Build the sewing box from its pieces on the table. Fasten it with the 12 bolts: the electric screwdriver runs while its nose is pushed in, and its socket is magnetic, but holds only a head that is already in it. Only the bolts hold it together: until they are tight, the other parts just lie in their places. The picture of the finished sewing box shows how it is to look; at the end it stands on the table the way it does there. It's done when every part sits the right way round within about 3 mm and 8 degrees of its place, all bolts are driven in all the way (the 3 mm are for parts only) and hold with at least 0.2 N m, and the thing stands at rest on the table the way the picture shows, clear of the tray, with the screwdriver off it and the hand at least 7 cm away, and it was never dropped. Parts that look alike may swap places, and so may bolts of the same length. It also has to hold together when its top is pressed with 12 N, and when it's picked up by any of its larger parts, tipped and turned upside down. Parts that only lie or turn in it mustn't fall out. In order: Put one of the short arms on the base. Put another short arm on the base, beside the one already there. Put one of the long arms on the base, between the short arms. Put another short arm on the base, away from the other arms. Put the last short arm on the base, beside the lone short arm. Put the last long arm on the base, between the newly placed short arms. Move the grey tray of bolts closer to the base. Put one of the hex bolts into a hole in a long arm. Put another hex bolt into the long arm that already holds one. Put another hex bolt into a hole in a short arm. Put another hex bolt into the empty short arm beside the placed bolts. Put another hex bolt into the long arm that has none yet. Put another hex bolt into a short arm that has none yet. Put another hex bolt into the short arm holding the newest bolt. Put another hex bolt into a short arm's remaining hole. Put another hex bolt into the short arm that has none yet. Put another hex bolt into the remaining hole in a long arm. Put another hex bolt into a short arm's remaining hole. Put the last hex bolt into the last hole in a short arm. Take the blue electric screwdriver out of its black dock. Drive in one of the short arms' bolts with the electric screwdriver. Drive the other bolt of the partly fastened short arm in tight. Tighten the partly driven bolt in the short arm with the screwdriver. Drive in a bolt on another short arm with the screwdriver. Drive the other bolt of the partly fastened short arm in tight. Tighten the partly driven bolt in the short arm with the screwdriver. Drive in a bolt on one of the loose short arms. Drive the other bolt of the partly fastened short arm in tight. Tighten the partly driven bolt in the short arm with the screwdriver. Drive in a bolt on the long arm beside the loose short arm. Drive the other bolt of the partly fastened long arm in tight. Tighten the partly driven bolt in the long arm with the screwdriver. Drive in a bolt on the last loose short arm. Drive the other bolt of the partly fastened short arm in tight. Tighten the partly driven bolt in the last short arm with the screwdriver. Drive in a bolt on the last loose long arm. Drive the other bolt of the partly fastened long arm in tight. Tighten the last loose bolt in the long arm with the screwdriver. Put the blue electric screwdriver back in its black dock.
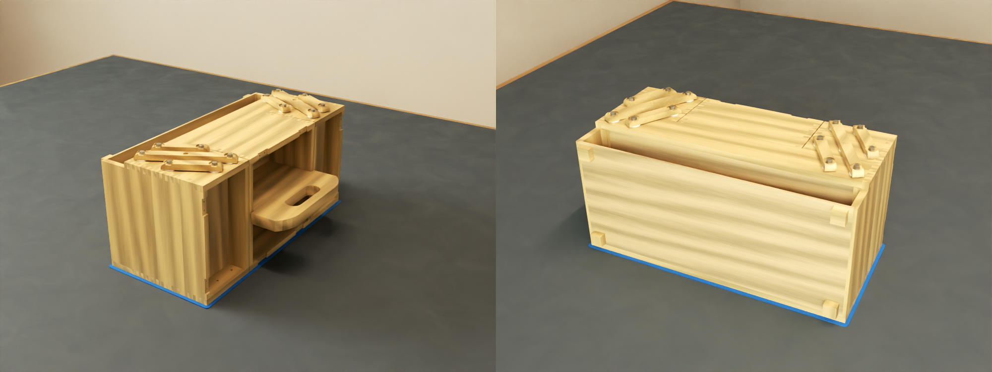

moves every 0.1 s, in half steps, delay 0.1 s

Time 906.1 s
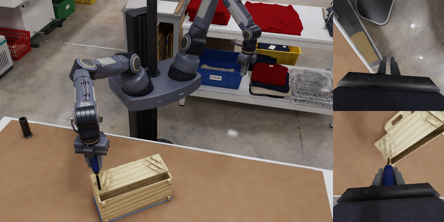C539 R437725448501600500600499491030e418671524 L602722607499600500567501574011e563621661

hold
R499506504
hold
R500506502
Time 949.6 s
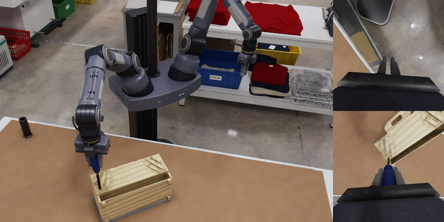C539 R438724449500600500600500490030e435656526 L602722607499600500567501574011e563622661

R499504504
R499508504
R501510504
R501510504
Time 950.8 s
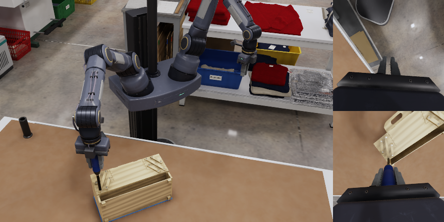C539 R437726448500600499600500490030e434656526 L602722607499600500567501574011e563622661

R501510504
R502512502
hold
R499512506
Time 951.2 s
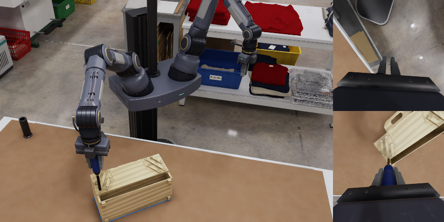C539 R437726449499600499600501490030e434656526 L602722607499600500567501574011e563622661

hold
R500514502
hold
R501516506
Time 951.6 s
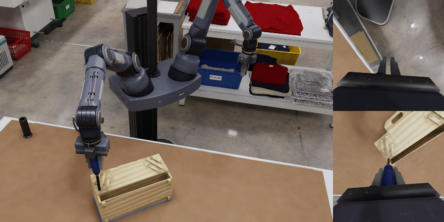C539 R437726449499600499600501490030e435656526 L602722607499600500567501574011e563622661

hold
hold
hold
hold
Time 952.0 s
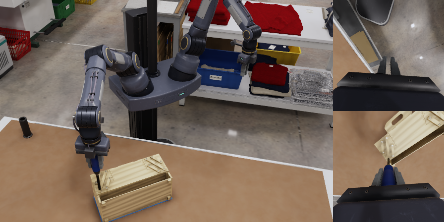C539 R438726448500600499600500490030e435656526 L603722607499600500567501574011e563622661

hold
hold
hold
hold
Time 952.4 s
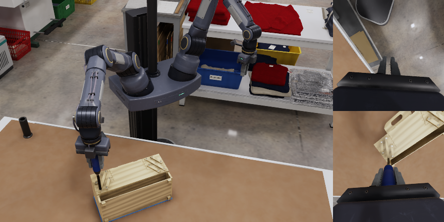C539 R438726448500600499600500490030e435656526 L603722607499600500567501574011e563622661

hold
hold
hold
R495516503
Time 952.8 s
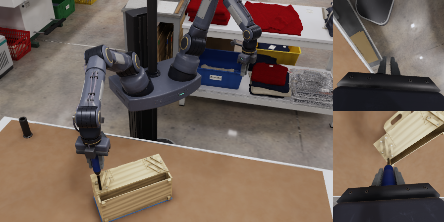C539 R438726448500600499600500490030e435656526 L603722607499600500567501574011e563622661

hold
hold
hold
hold
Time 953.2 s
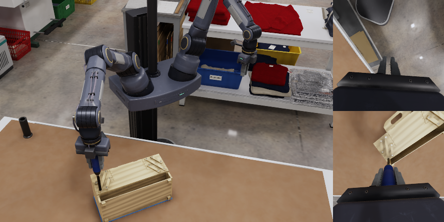C539 R437726448499600499600501490030e434656526 L603722607499600500567501574011e563622661

hold
hold
hold
hold
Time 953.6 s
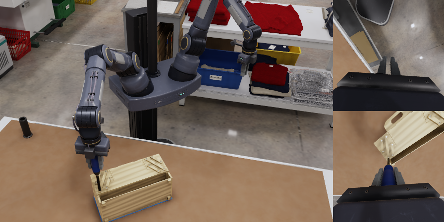C539 R437726448499600499599501490030e435656526 L602722607499600500567501574011e563622661

hold
hold
hold
hold
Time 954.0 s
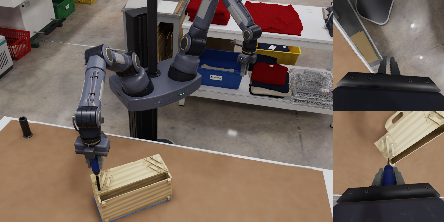C539 R437726449499600500600501490030e435656526 L602722607499600500567501574011e563622661

hold
hold
hold
hold
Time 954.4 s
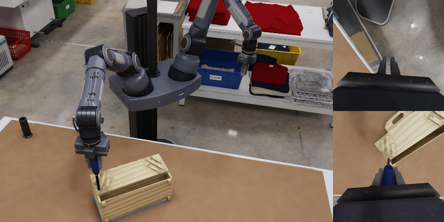C539 R438726449500600500600500490030e435656526 L602722607499600500567501574011e563622661

hold
R497516506
hold
hold
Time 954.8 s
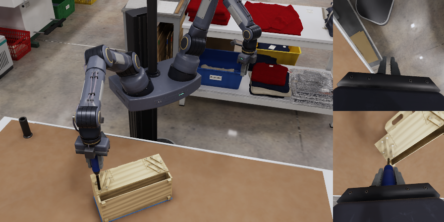C539 R438726449500600500600500490030e435656526 L602722607499600500567501574011e563622661

hold
hold
hold
hold
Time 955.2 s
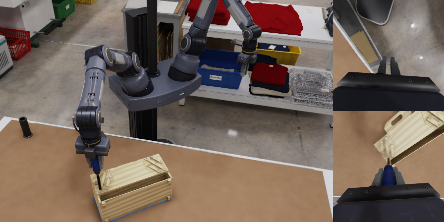C539 R438726448500600499600500490030e434656526 L603722607499600500567501574011e563622661

hold
hold
hold
R495514503
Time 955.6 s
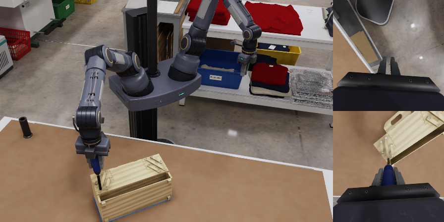C539 R438726448500600499600500490030e434656526 L603722607499600500567501574011e563622661

R499510506
R502504500
R498500498
R496496501
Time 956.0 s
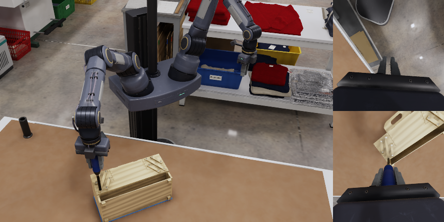C539 R437726448500600499600500490030e435656526 L602722607499600500567501574011e563622661

R500496502
R502498502
R502498502
hold
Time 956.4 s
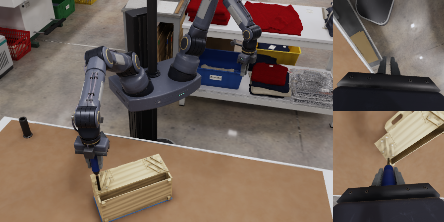C539 R437725448500600500600500490030e435657526 L602722607499600500567501574011e563622661

hold
hold
hold
hold
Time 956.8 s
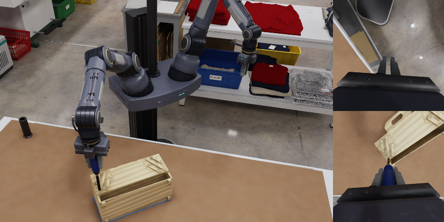C539 R437725448500600500600500490030e435657526 L602722607499600500567501574011e563622661

hold
hold
hold
hold
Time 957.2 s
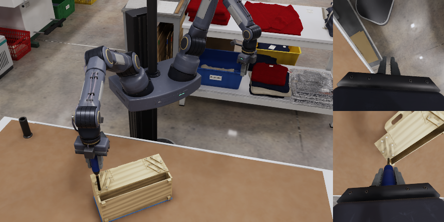C539 R437725448500600500600500490030e435657526 L602722607499600500567501574011e563622661

hold
hold
hold
hold
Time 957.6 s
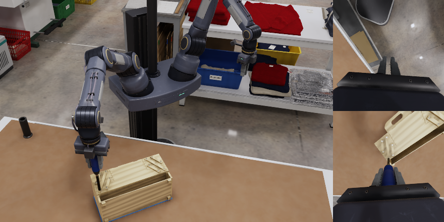C539 R437725448500600500600500490030e435657526 L602722607499600500567501574011e563622661

hold
hold
hold
hold
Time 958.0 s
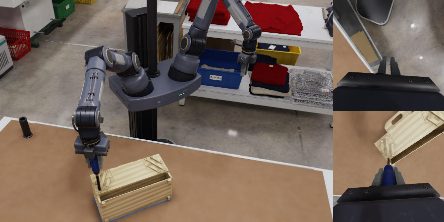C539 R437725448500600500600500490030e435657526 L602722607499600500567501574011e563622661

hold
hold
hold
hold
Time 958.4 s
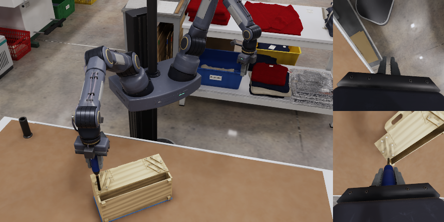C539 R437725448500600500600500490030e435657526 L602722607499600500567501574011e563622661

hold
hold
hold
hold
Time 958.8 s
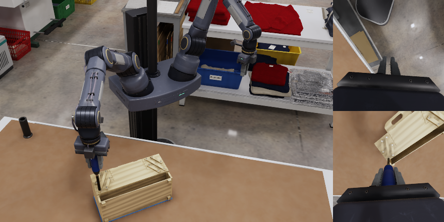C539 R437725448500600500600500490030e435657526 L602722607499600500567501574011e563622661

hold
hold
hold
hold
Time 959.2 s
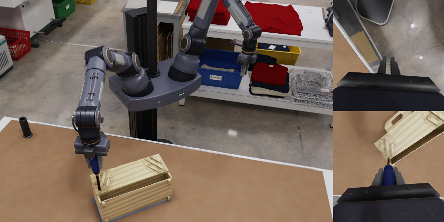C539 R437725448500600500600500490030e435657526 L602722607499600500567501574011e563622661

hold
hold
hold
hold
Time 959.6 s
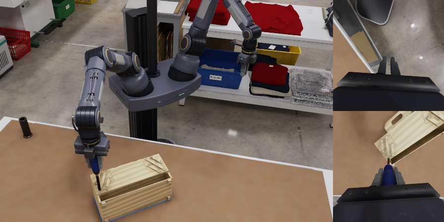C539 R437725448500600500600500490030e435657526 L602722607499600500567501574011e563622661

hold
hold
R500494502
R500490502
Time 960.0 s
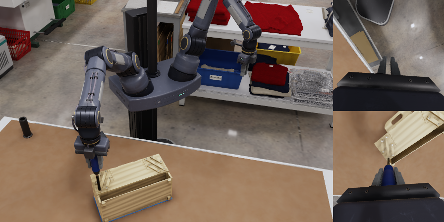C539 R437725448500600500600500490030e435657526 L602722607499600500567501574011e563622661

R500482500
R500474498
R502474498
R502484498
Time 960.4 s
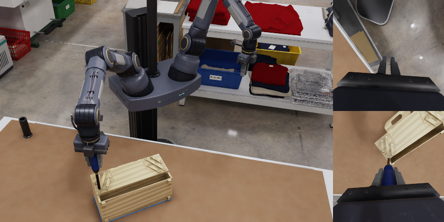C539 R438722447500600500600500490030e436657525 L602722607499600500567501574011e563622661

R500492500
hold
hold
hold
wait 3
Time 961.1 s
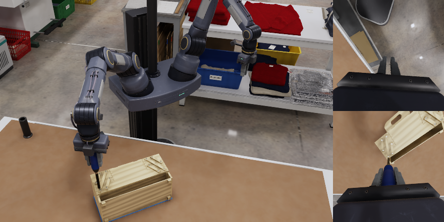C539 R438721447500600500600500490030e436657525 L602722607499600500567501574011e563622661

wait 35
R499498504
R499504508
R500510512
R500510512
R499508508
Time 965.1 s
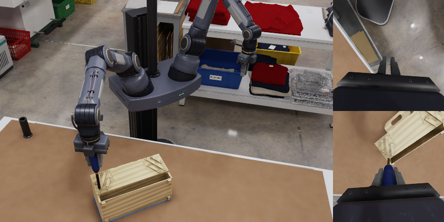C539 R437723448500600500600500490030e435656526 L602722607499600500567501574011e563622661

R499504506
R501502504
hold
Re494504499
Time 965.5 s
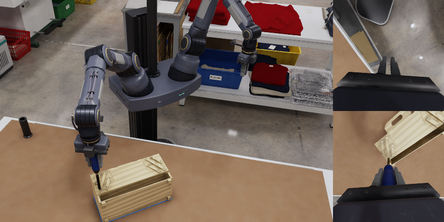C539 R437725448500600500600500490030e435656526 L602722607499600500567501574011e563622661

hold
hold
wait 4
R500498502
hold
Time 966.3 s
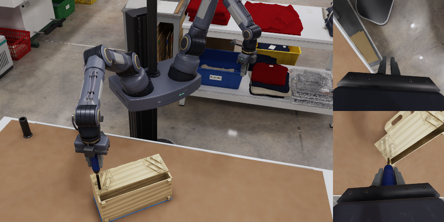C539 R437725448500600500600500490030e434656526 L602722607499600500567501574011e563622661

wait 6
R499498504
R499500504
R500502502
R500500502500472500500
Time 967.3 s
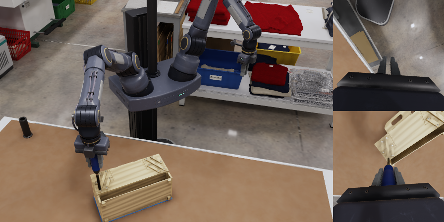C539 R437725448500600500600500490030e434656526 L602722607499600500567501574011e563622661

R500498502500432500500
R499498504500406500500
R499498504500400500500
R499498504500448500500
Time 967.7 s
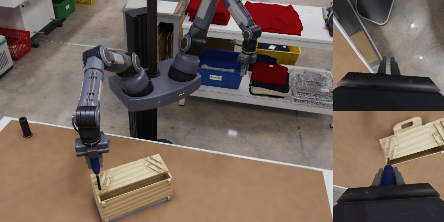C539 R437726448500600500592500540030e432657526 L602722607499600500567501574011e563622661

R500496502500530500500
R500496502500586500500
R502494502500604500500
R501494504500606502500
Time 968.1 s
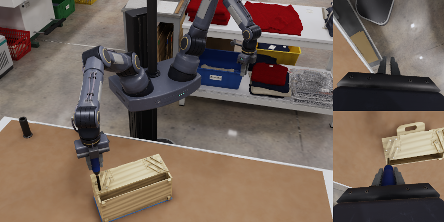C539 R437726448500600500599499516030e434657526 L602722607499600500567501574011e563622661

R501494504500604502500
R499496504500604500500
R499496504500604500500
R499496504500552500500
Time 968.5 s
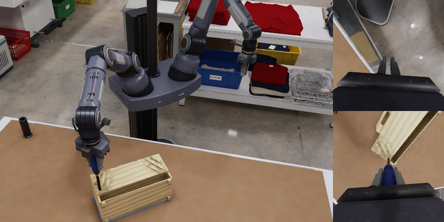C539 R437726448501600500582500443030e436655526 L602722607499600500567501574011e563622661

R501496504500470502500
R501496504502414502500e486508497
R499496504502396500500
R497496504500420500500
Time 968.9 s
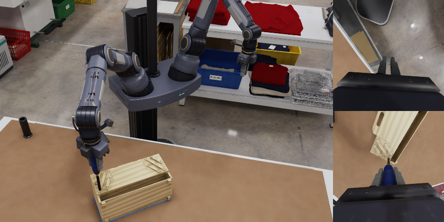C539 R438726448500600500594500466030e434656526 L602722607499600500567501574011e563621661

R499498504500464500500
hold
hold
hold
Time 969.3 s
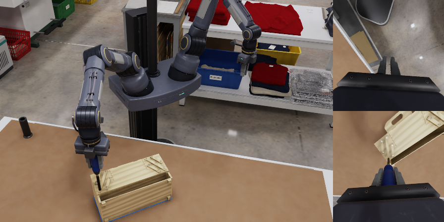C539 R437726448500600500600500491030e433656526 L602722607499600500567501574011e563621661

hold
R500502502
R500506502
R500510502
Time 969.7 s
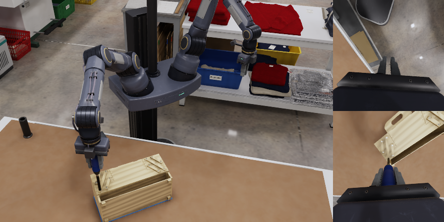C539 R437726448500600500600500490030e434657526 L602722607499600500567501574011e563621661

R500510502
hold
R500508502
hold
